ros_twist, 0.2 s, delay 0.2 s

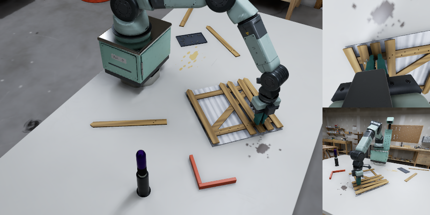R 588 -22 38, -1 1 -100, -67 -74 0, 11. Camera 681 -920 958, -36 59 -72, 85 52 0

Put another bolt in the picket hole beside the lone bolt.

twist: {linear: {x: 0.000, y: 0.000, z: 0.045}, angular: {x: 0.00, y: 0.00, z: 0.00}}
gripper: {position: 0.011}
